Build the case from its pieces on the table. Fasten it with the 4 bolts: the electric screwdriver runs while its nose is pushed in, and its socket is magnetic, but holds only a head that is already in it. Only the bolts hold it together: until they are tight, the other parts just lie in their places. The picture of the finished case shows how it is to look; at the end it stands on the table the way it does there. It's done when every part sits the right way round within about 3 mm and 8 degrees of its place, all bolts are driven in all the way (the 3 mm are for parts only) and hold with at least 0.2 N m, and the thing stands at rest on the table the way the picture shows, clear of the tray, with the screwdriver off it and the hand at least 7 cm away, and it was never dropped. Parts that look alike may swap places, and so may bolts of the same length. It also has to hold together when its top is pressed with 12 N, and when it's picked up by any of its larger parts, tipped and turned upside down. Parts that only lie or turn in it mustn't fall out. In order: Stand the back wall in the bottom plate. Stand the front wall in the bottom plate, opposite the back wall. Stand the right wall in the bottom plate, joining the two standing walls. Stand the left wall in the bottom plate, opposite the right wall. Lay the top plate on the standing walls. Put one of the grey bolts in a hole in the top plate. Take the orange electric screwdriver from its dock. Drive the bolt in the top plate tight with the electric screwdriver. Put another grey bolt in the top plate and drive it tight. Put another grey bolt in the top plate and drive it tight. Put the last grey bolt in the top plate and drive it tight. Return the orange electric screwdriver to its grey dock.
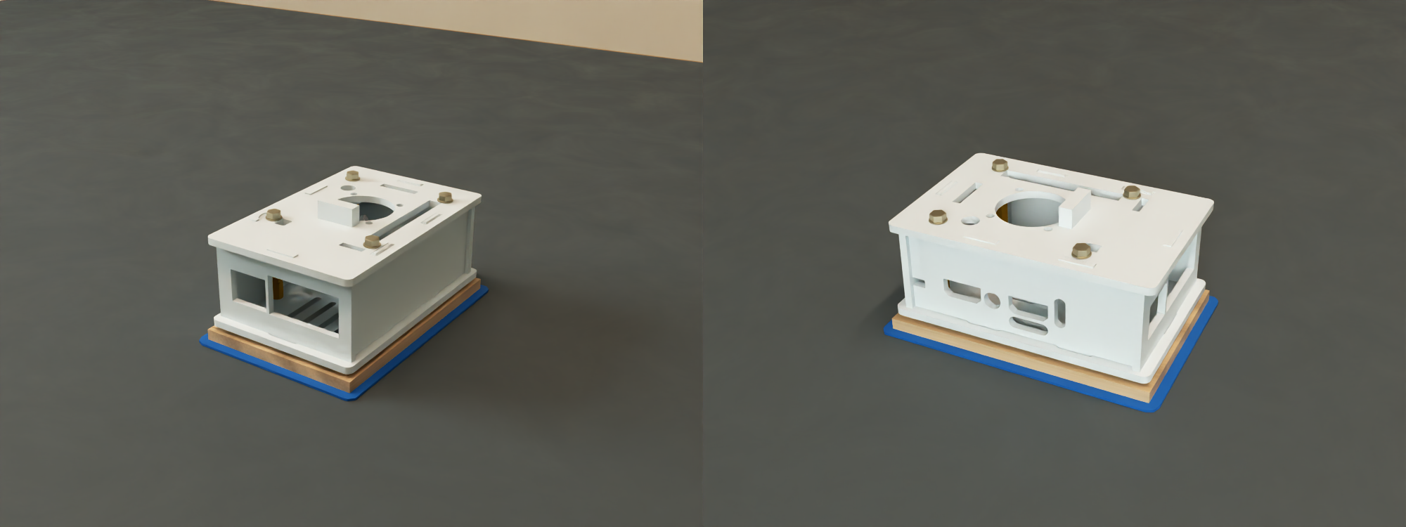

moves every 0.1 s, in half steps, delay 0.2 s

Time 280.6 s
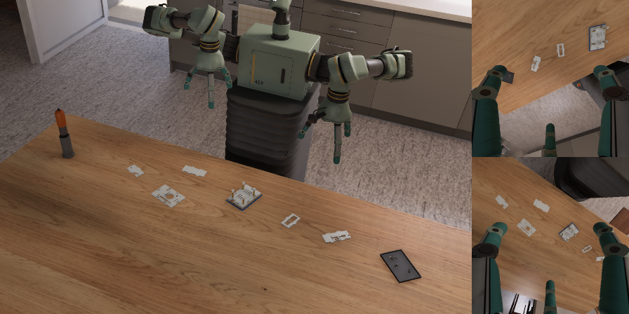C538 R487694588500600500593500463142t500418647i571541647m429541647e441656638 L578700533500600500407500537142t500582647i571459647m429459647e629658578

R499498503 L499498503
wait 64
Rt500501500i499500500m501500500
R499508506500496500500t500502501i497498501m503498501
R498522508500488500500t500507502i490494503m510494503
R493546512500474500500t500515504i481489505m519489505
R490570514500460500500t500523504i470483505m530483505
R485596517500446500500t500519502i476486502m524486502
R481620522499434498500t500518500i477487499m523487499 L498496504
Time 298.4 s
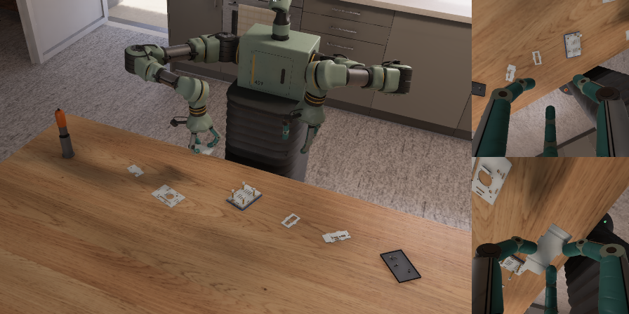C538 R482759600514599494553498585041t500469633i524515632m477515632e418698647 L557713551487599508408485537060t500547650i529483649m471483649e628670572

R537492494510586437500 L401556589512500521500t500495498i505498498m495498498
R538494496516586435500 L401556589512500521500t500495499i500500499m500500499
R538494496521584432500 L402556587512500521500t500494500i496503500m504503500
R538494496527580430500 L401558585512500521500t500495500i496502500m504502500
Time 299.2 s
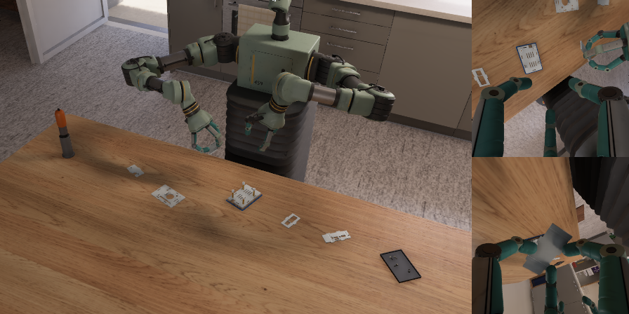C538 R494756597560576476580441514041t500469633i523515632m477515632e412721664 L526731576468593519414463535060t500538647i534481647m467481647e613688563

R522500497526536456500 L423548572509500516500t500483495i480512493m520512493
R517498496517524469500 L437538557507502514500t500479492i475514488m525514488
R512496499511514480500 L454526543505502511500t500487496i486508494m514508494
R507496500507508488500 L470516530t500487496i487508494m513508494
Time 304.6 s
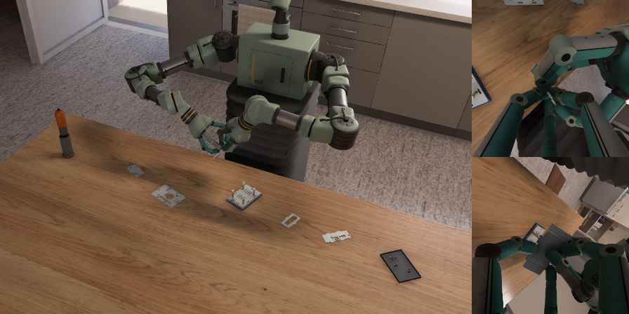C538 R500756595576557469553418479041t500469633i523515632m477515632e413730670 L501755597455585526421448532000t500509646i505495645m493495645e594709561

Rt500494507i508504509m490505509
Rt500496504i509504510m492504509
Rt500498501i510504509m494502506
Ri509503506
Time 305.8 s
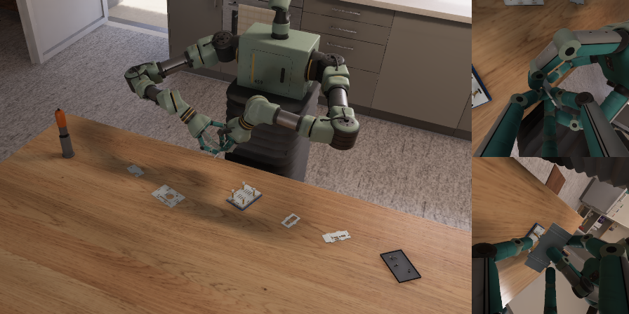C538 R498755596576557469553418479066t500461641i539522643m466520641e413729671 L501755597454585526421448532000t500508646i505495645m494495645e595709561

R464468515
R474476511
R481482508i498499499
hold
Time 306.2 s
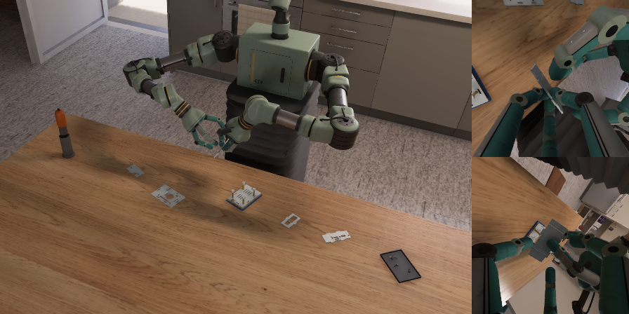C538 R492750599576557468553418479063t500461641i535520642m466520641e410725676 L501755597455585526421448532000t500508646i505495645m494495645e594709561

R495492503
hold
hold
hold
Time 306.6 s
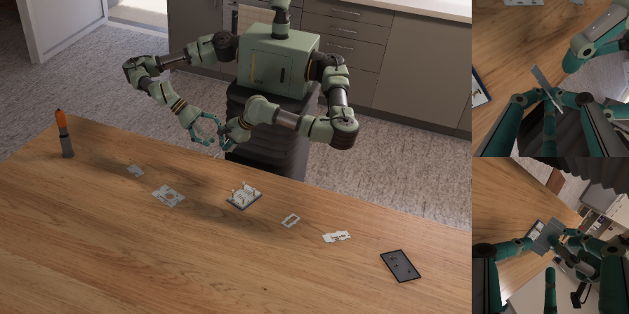C538 R490749599576557469553418479062t500461641i534519641m466520641e410724678 L501755597455585526421448532000t500508646i505495645m494495645e594709561

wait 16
Li484512488
R499498503501500502500
R490498507504500509500
R475498513506500520500 L503498501502496499500
R456498521514500534500 L503500498504488492500
R439500527518498548500 L505502494509476484500
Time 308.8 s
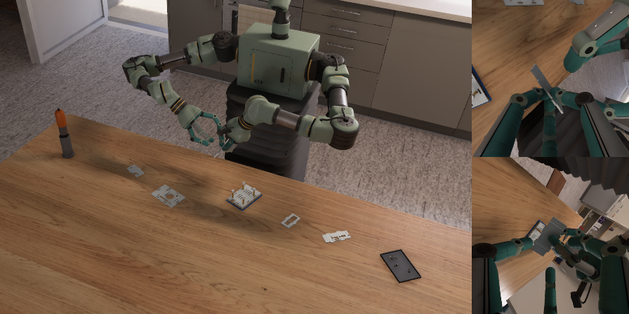C538 R489749600574560469556420478062t500461641i534519641m466520641e410723678 L501755597455585526421448532000t500508646i505495645m494495645e594709561

R420502535523498562500 L505504489512458475500
R405504541527498571500 L506506484516440467500
R396504542530498579500 L508506480519426460500
R395506541531500578500 L509508477518416456500
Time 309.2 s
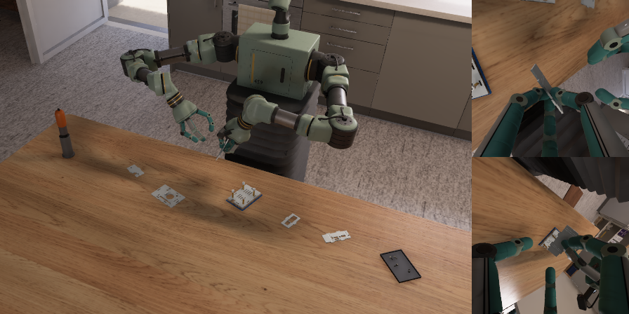C538 R477750605555581477575441472062t500461641i534519641m466520641e408714677 L501756595459588524412455515000t500508646i505495645m494495645e592707561

R404508537529500575500 L509508474516408455500
R416508533525500565500 L506510474513406455500
R433506526522498553500 L506510474509402457500
R450504519515498540500 L506508474506402459500
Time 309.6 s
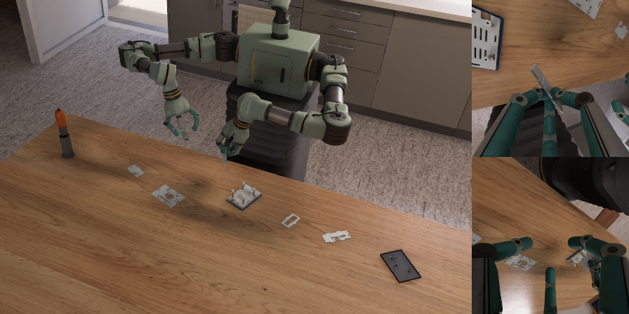C538 R463752610524596489590474466062t500461641i534519641m466520641e408706673 L502757592470594517406474476000t500508646i505495645m494495645e588705561

R467502513512498528500 L508510473503400462500
R478500507508500519500 L509510474500400464500
L507510475496400466500
L507510475493400468500
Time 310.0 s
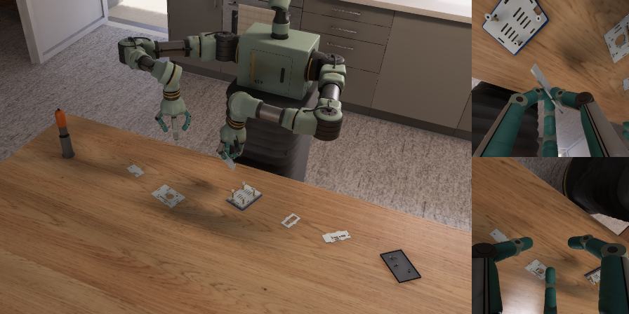C538 R453754613503600498594497465062t500461641i534519641m466520641e409699669 L504760587486599508432496427000t500508646i505495645m494495645e579701562

L507512475489398469500
L507512475485398471500
L507510475480398475500
L509510474477398477500
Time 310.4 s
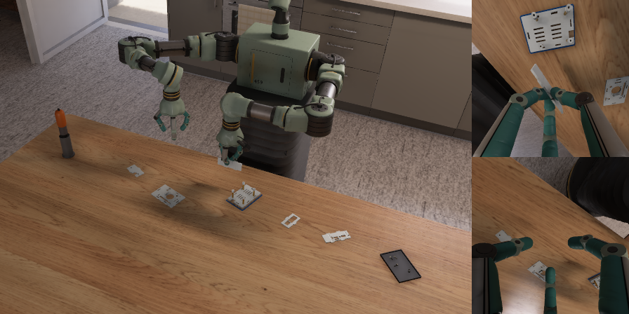C538 R452754613500600499594499465062t500461641i534519641m466520641e409699669 L505762582501600500478500402000t500508646i505495645m494495645e572699564

L509510474473400478500
L509510474469402480500
L509510477467406484500
L507508478467414487500
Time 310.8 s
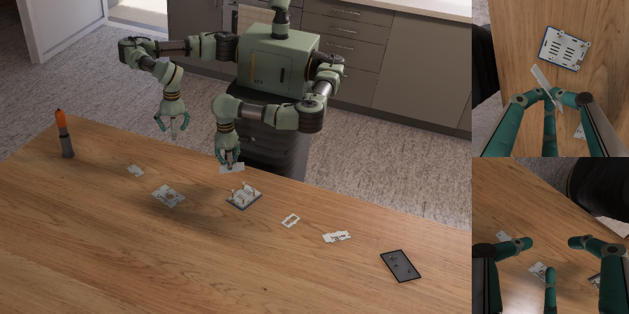C538 R453754613500600499594500465062t500461641i534519641m466520641e409699669 L506764578515598491529487405000t500508646i505495645m494495645e565698566

L508508483472430490500
L507506485475446493500
L505504489482462495500
L505500494489476498500
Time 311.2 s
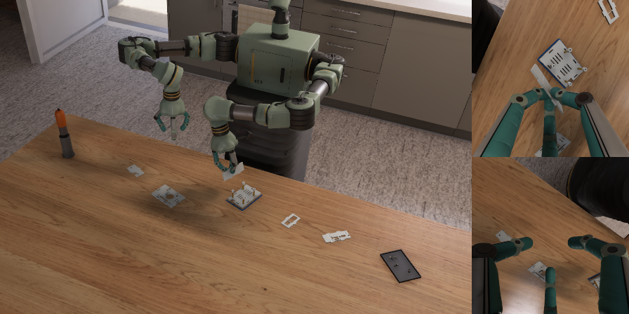C538 R452754613500600499594499465062t500461641i534519641m466520641e409699668 L507765575527595484563471428000t500508646i505495645m494495645e560698569

L503498498494486499500
hold
L503498501
hold
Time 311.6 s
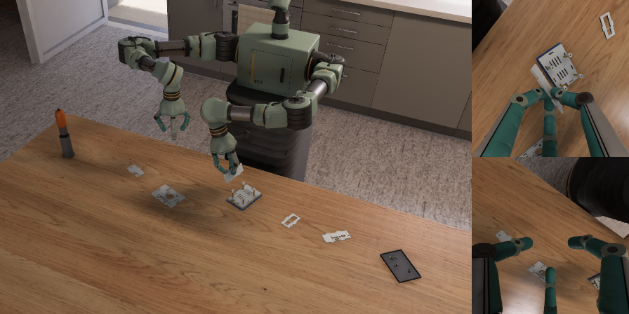C538 R453754613500600499594499465062t500461641i534519641m466520641e409699668 L508765574530594483570467436000t500508646i505495645m494495645e558698569

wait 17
L503500501
L506512498
L509526496
L515540490
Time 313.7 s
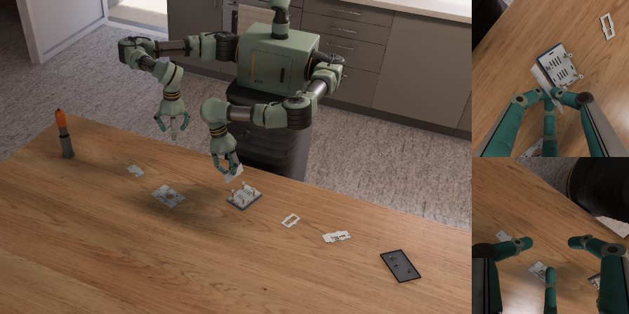C538 R453754613500600499594499465062t500461641i534519641m466520641e409699669 L508766574530594483570467437000t500508646i505495645m494495645e558698569

L517548489
L517548486498498501500
L514544485
L514534488
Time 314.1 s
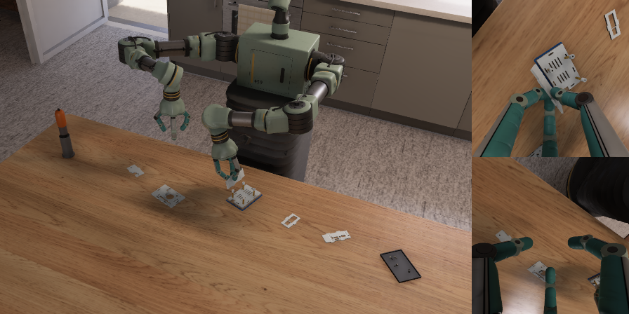C538 R453754613500600499594499465062t500461641i534519641m466520641e409699668 L509772572530594483570467437000t500508646i505495645m494495645e559702569

L512524489
L510516493
L507510495
L503506498
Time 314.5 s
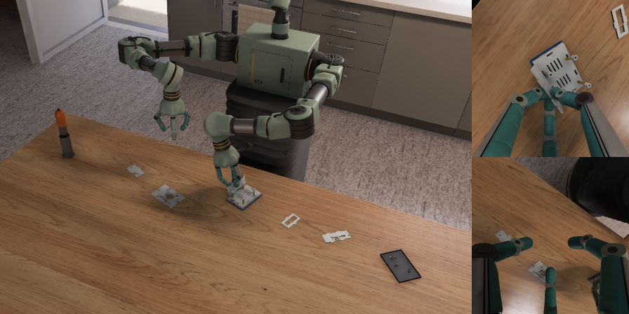C538 R453754613500600499594499465062t500461641i534519641m466520641e409699669 L511778570530594483570466437000t500508646i505495645m494495645e561707568

hold
hold
hold
hold
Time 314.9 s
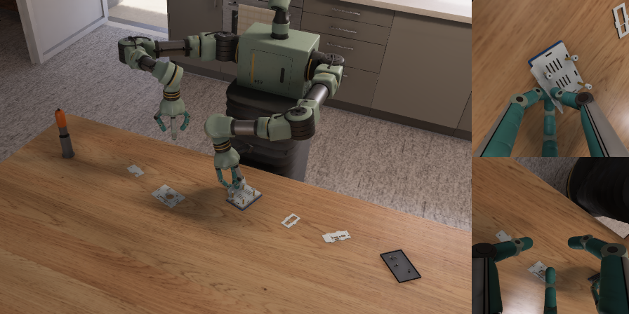C538 R453754614500600499594499465062t500461641i534519641m466520641e409699669 L511778570530594483570466437000t500508646i505495645m494495645e561707568

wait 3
L501500502498502501500
L501498502497502502500
L501498502495504506500
L501498502493504507500
L499500503490504510500
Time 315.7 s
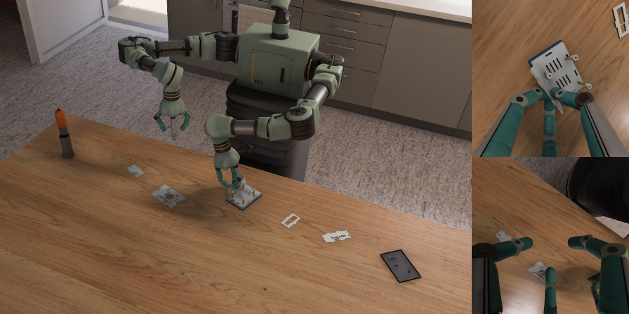C538 R453754614500600499594499465062t500461641i534519641m466520641e409699668 L511778570529594482570466437000t500508646i505495645m494495645e561707568

L499500503491504511500
L501500502493504512500
L504498502501502512500
L506500501506500513500
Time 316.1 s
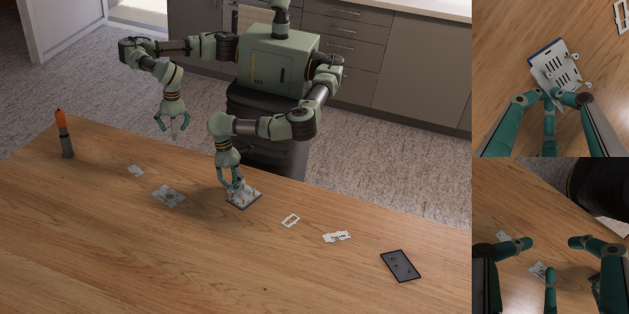C538 R453754613500600499594499465062t500461641i534519641m466520641e409699668 L511778570525594477570466437000t500508646i505495645m494495645e564708567

L508500497513498515500
L509498496517498518500
L513498494521498520500
L513498494522498521500
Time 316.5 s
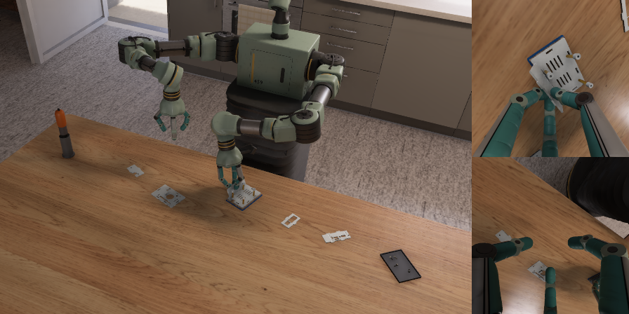C538 R453754613500600499594499465062t500461641i534519641m466520641e409699669 L511779570518596480572473436000t500508646i505495645m494495645e569710565

L513500494524498520500
L513500494522498519500
L513500494520498518500
L511500495515500514500
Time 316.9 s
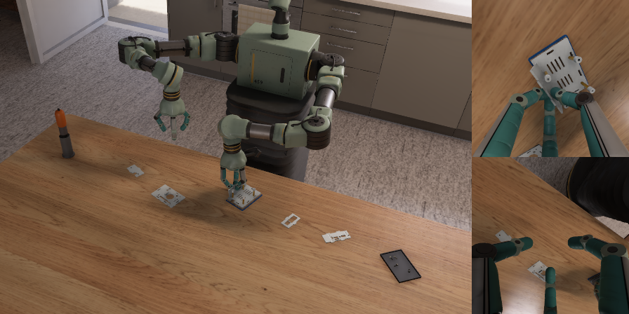C538 R453754613500600499594499465062t500461641i534519641m466520641e409699669 L512779569508599491575488435000t500508646i505495645m494495645e578714563

L509502496513500513500
L508502497512500511500
L508502497510498510500
hold
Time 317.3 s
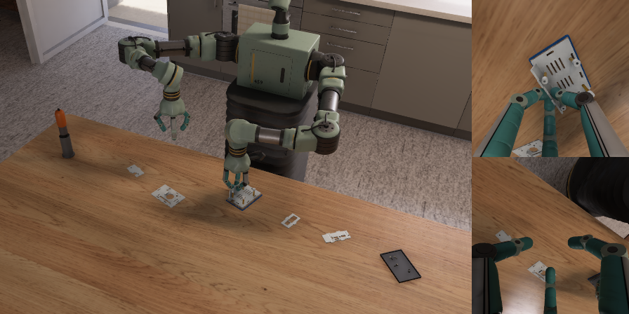C538 R453754614500600499594499465062t500461641i534519641m466520641e409699669 L513778568500600500576499435000t500508646i505495645m494495645e583717563

hold
Lt500486492
hold
hold
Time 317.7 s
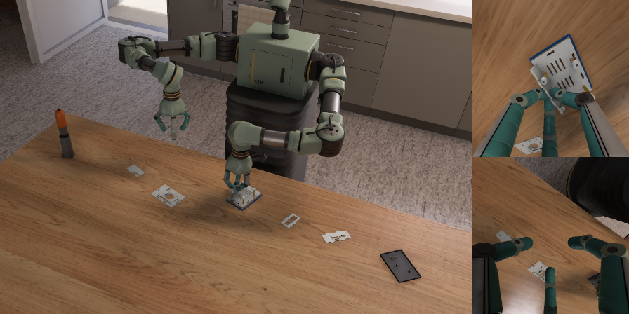C538 R453754614500600499594499465062t500461641i534519641m466520641e409699669 L513778568497600503576504435000t500508646i505495645m494495645e586718563

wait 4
L503500501t500491496i490507493m509507494
L501498502t500499499i498501499m502501499
Lt500501500i501500500m499499500
L501498502t500502500i502499500m498499500
Lt500503500i503499500m497499500
L499496503t500506500i507497500m495498500
Lt500507500i509497500m495498501
L499492506t500505500i507498501m495499501
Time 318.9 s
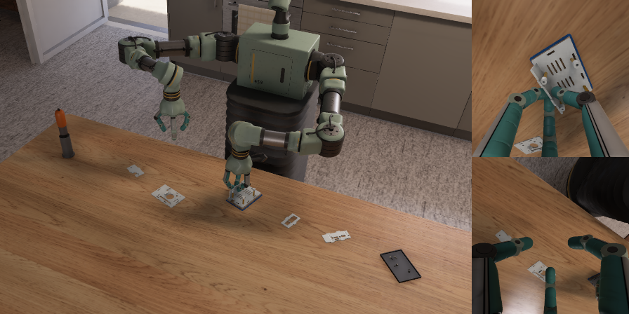C538 R453754613500600500594499465062t500461641i534519641m466520641e409699669 L513778568497600503576504435005t500511646i507493646m492493645e585718563

L499492506
L501488504
L501486502i500501500
L501482502
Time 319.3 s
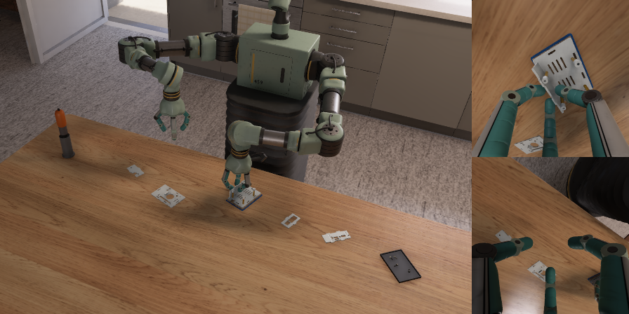C538 R453754613500600499594499465062t500461641i534519641m466520641e409699669 L513778568497600503576504435018t500517646i515491647m486492646e585718563

L501480502
L502474503
L502468503t500502500i502499500m497498500
L503458501
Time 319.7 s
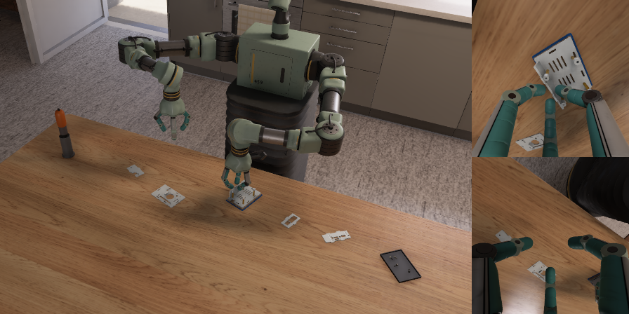C538 R453754613500600499594499465062t500461641i534519641m466520641e409699669 L512776569497600503576504435018t500518646i515491647m486492646e585716562

L504452499t500502500
L504446499
L503450501
L501462502
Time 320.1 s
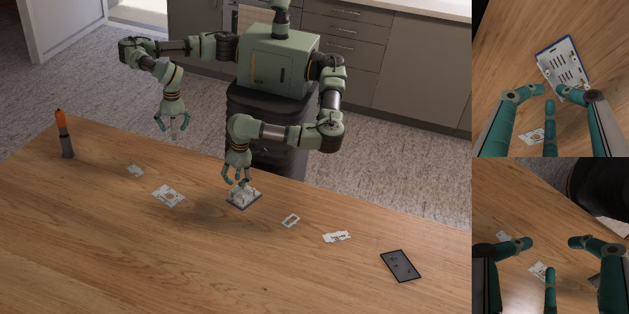C538 R453754613500600499594499465062t500461641i534519641m466520641e409699669 L512771569497600503576504435023t500519646i517490647m483490646e585713562

hold
hold
hold
hold
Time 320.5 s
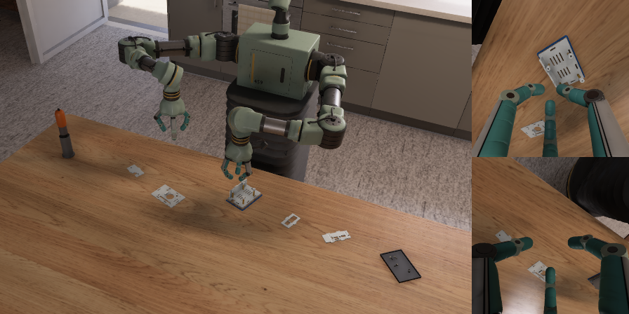C538 R453754613500600499594499465062t500461641i534519641m466520641e409699669 L512765568497600503576504435023t500520646i517490647m483490646e585709561

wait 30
Lt500501501i501499501m499500501
Lt500512504i511494504m490494504
Lt500533506i529483506m471484506
Lt500550502i544474502m456475502
Lt500549496i543475496m457475496
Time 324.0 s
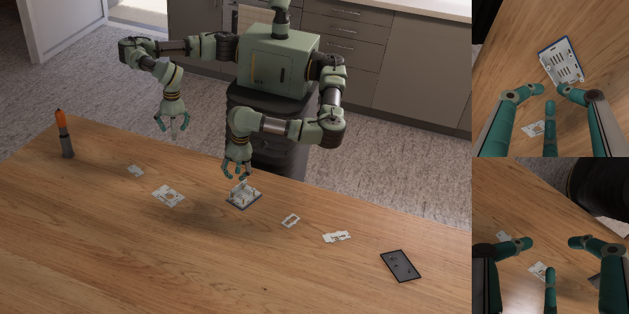C538 R453754613500600499594499465062t500461641i534519641m466520641e409699669 L512765569497600503576504435036t500527649i522487649m478487649e585709561

Lt500531494m471483494
Lt500514496i514492495
hold
hold
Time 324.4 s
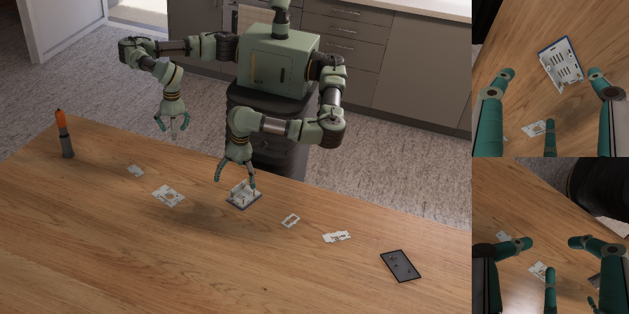C538 R453754613500600499594499465062t500461641i534519641m466520641e409699669 L512765569497600503576504435141t500580648i567461648m432461648e585709561

hold
L506498498500502500500t500498500i499501500m501501500
L515498494500504500500
L530496487500506500500t500495500i496502500m504502500
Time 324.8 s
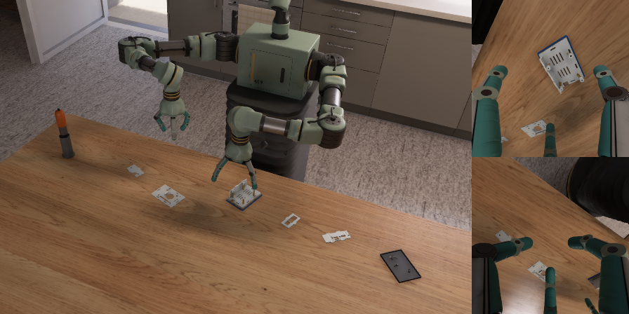C538 R453754613500600499594499465062t500461641i534519641m466520641e409699669 L512765569497600503576504435142t500582647i570459647m429459647e585709561

L550496478500510500500t500497500i498501500m502501500
L569496467500514500500t500495501i493504502m507504502
L590496455497520499500t500486503i481511504m519511504
L606496447497524499500t500485503i480512504m520512504
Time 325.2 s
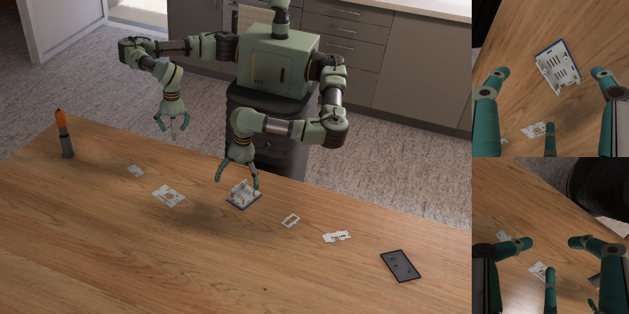C538 R452754613500600499594499465062t500461641i534519641m466520641e409699669 L517764566497600503574504433139t500577647i567461647m433461647e590708561

L616494440497526499500t500478502i472516501m528516501
L622492438499526498500t500485500
L624494437499526498500t500485499i482510497m518510497
L622494438499526498500t500482495i482511491m518510491
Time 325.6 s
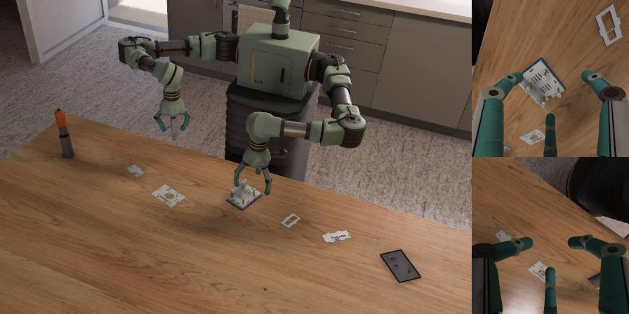C538 R453754613500600499594499465062t500461641i534519641m466520641e409699669 L530764559497600502567503426096t500561650i546473651m453473651e602706560

L624494440497526499500t500505497i514492497m486492497
L622492441497526499500i515492499m485492499
L624494440497526499500t500507499i515491501m485492501
L624496440499526498500i500500499m501500499
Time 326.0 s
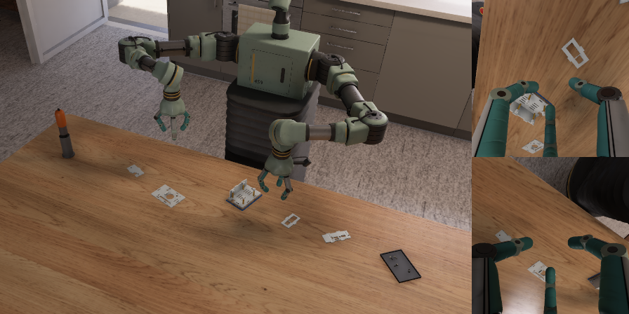C538 R453754613500600499594499465062t500461641i534519641m466520641e409699669 L550764548498600502554503416067t500547647i533481647m466480647e622703564

L624496437498526497500t500490499i489506498m512506498
L624496437498526497500t500485499i480512496m521512496
L621502439498524497500t500478496i473516490m527516490
L615508441497524499500t500480496i478513487m521513487
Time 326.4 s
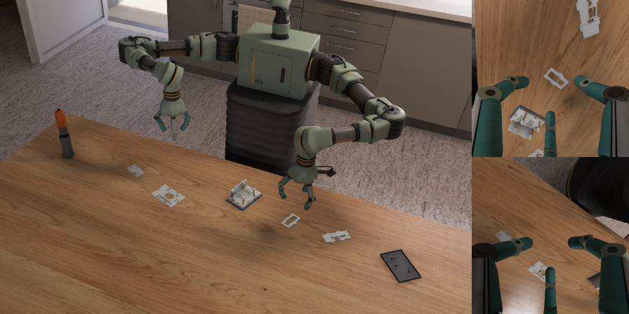C538 R453754613500600499594499465062t500461641i534519641m466520641e409699669 L569763539499600501542502409070t500547646i536479646m465479646e635700568

L605526448499520498500t500485496i485508488m514508488
L592542454499516498500t500491496i493504490m507504490
L576556462499512498500t500500497i503498498m497498498
R499498503 L560562471t500510498i515491505m485491505
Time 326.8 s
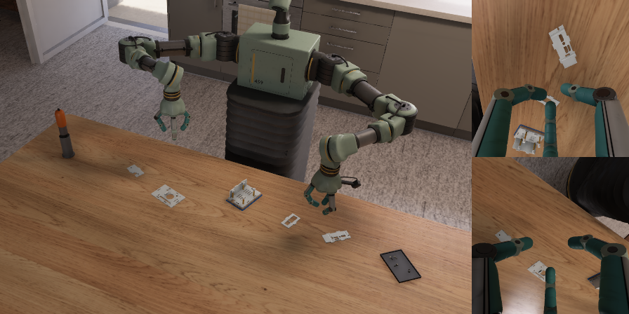C538 R453754613500600499594500465062t500461641i534519641m466520641e409699669 L586765530500600501531501405016t500524642i511494632m489494632e643701572

L541558479t500515499i522487509m478487509
L528550488t500512499
L517536493
L512522497
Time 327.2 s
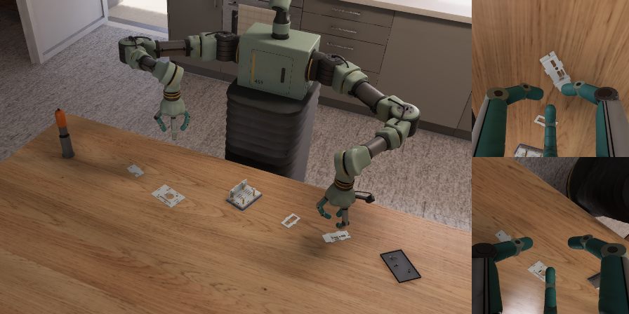C538 R453754613500600500594500465062t500461641i534519641m466520641e409699669 L594774525500600501527501404037t500531639i521488635m479488635e645704573

L506512498i502499500m498499500
L503504501t500501500
hold
hold
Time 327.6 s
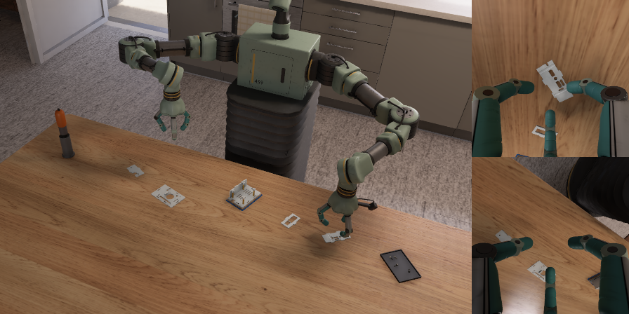C538 R453754613500600500594500465062t500461641i534519641m466520641e409699669 L597779524500600500527500404057t500537639i532482638m468482639e645707574

hold
Lt500499500
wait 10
L499500503500502500500
L500510500500504500500
L499522498500508500500
L499530498500508500500
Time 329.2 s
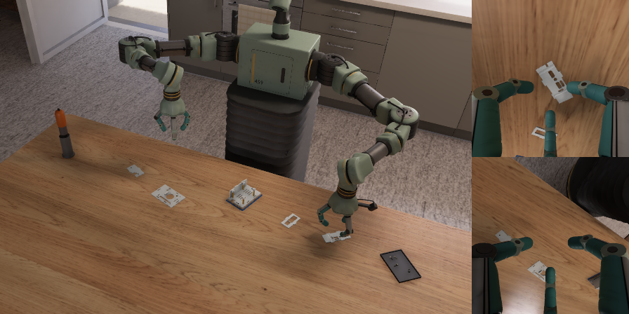C538 R453754613500600500594500465062t500461641i534519641m466520641e409699669 L597779524500600500527500404058t500537639i532481638m468481638e645707574

L497532499500508500500
L498528501
L500524500i499501500m501501500
L501520502t500500499i499501499m501500499
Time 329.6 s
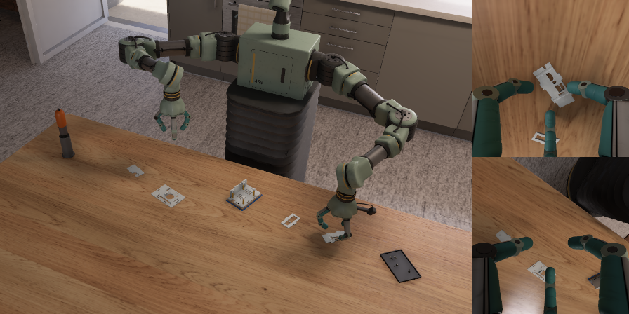C538 R453754613500600500594500465062t500461641i534519641m466520641e409699669 L596783524500600501524501403058t500537639i532481638m468481638e644708573

L501516502t500498497i497501497m503501497
L501512502t500498499i497501499m503501499
L501510502t500495499i495503499m505503499
L501508502t500495499i494504498m506504498
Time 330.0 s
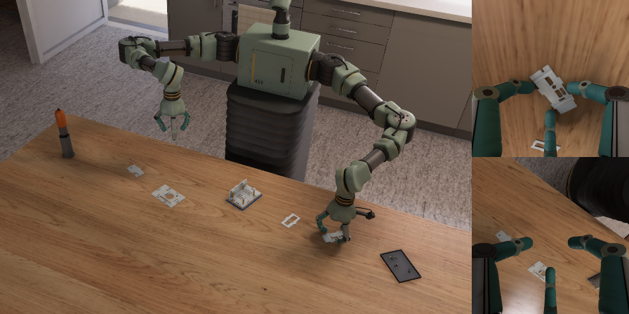C538 R453754613500600500594500465062t500461641i534519641m466520641e409699669 L596787523500600501522501403054t500535637i530482637m470482637e643711573

L501510504500502500500t500495499i494504498m506504498
Lt500496499i496502498m504503498
Lt500496498i494504494m506504494
Lt500495496i498502496m503502496
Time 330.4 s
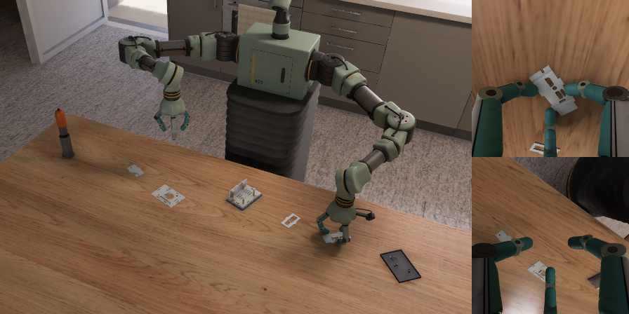C538 R453754614500600499594500465062t500461641i534519641m466520641e409699669 L596788523500600500522499403043t500532635i524486635m476486635e643711573

Lt500493496i498502497
R501498502 Lt500493497
hold
hold
